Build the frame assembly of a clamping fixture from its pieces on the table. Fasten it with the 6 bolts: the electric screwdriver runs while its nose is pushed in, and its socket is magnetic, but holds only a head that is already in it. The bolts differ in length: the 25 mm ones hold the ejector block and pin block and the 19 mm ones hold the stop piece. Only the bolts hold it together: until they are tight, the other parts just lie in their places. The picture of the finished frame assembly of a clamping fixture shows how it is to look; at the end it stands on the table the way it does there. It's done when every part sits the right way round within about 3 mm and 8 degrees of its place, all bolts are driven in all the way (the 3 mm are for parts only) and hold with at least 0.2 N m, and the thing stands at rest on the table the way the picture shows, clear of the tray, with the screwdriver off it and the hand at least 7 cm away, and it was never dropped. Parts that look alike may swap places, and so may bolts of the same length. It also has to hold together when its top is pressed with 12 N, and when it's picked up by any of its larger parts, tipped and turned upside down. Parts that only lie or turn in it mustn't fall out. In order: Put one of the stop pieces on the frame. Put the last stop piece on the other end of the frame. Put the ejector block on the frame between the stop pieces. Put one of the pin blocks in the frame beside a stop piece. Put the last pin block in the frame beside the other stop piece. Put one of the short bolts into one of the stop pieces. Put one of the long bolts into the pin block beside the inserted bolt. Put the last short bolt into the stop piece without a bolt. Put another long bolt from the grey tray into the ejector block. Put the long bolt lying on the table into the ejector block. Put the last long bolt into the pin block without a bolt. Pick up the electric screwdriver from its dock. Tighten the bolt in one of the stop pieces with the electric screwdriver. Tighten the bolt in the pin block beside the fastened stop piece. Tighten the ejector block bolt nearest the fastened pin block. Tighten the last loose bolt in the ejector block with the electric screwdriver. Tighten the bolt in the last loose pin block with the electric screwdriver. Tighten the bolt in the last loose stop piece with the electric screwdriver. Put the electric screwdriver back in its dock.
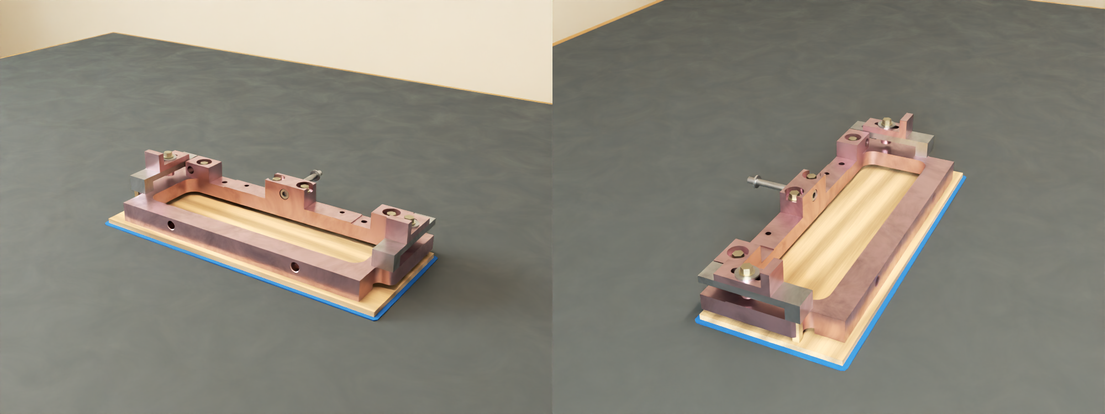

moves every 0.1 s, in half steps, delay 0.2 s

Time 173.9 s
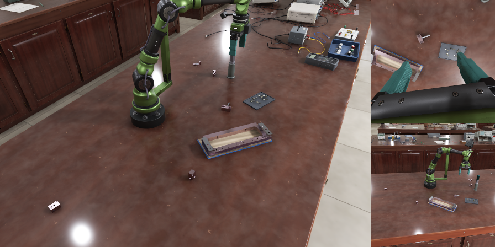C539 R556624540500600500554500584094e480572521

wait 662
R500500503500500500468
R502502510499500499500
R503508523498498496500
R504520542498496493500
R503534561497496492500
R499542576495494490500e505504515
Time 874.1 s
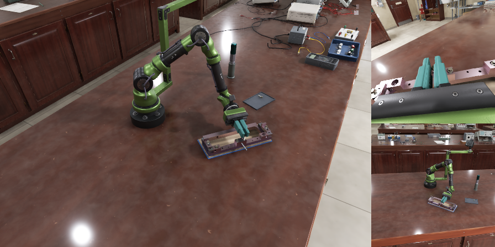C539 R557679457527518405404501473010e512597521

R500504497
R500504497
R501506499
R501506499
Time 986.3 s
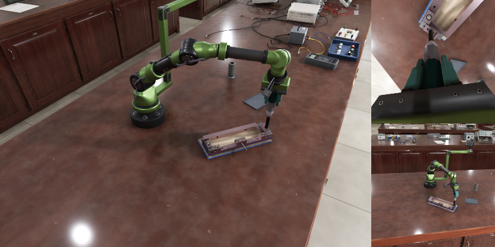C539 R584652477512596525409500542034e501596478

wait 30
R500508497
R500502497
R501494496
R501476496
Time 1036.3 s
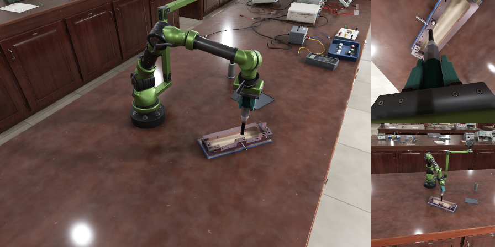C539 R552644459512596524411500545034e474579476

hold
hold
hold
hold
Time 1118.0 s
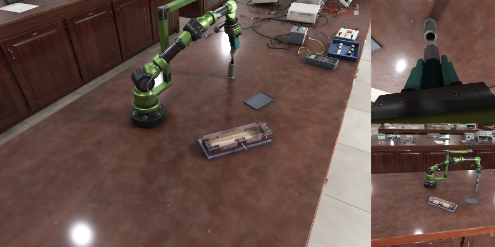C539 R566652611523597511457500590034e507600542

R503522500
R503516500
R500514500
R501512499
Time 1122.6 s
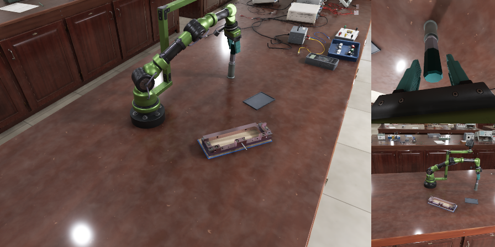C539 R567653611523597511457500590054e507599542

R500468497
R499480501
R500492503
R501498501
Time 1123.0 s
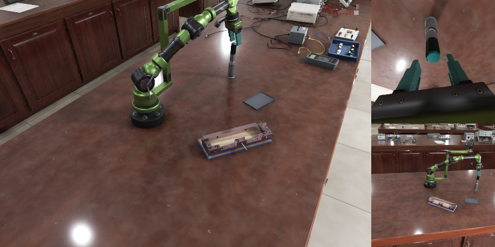C539 R566642610523597511457500590054e504598545

hold
hold
hold
hold
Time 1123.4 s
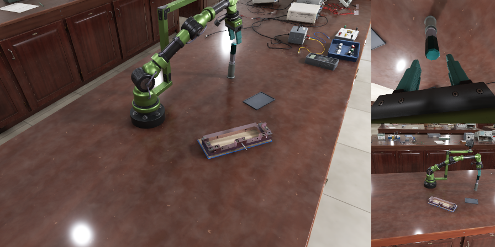C539 R567641611523597511457500590054e504599545

hold
hold
hold
hold
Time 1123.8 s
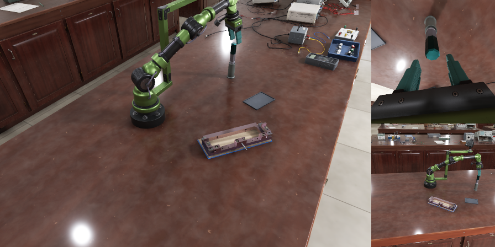C539 R567641611523597511457500590054e504599545

hold
hold
hold
hold
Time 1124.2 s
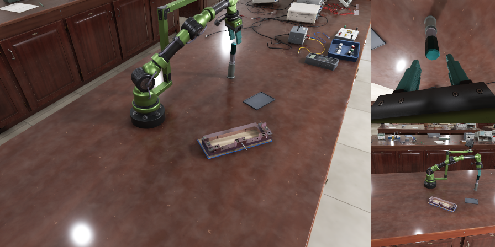C539 R567641611523597511457500590054e504599545

done
